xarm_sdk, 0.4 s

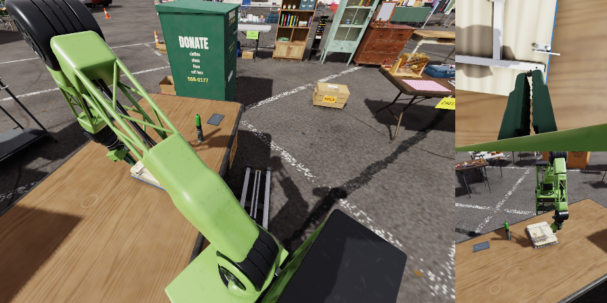R 774 78 94, -22 -21 -95, -67 74 -1, 6. Base. Camera -2 140 790, 51 -49 -70, -70 -72 0
arm.set_servo_cartesian([774.0, 77.7, 94.5, -179.2, -17.7, -138.0])
arm.set_gripper_position(47)
base.move(0.0, 0.0, 0.0)

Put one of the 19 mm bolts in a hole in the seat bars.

arm.set_servo_cartesian([774.0, 76.5, 94.7, -179.4, -17.5, -138.1])
arm.set_gripper_position(2)
base.move(-1.6, 1.4, 0.4)
